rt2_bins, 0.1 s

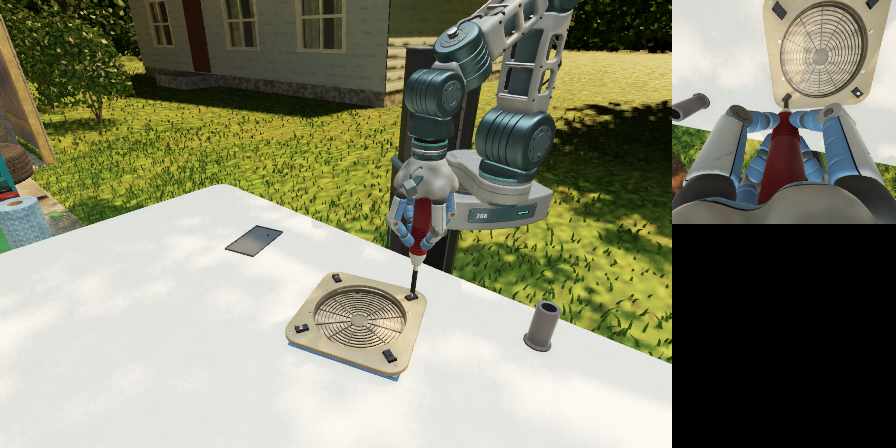R 318 -235 180, 1 2 -100, -99 -12 -1, 27, tips 0 -21 157, 23 0 156, 0 25 156, -23 0 157. Base. Camera 879 -498 523, -87 15 -47, 17 98 0

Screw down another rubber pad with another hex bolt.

0 128 128 127 128 128 128 236 128 128 128 128 128 128 128 128 128 128 128 128 128 128 128
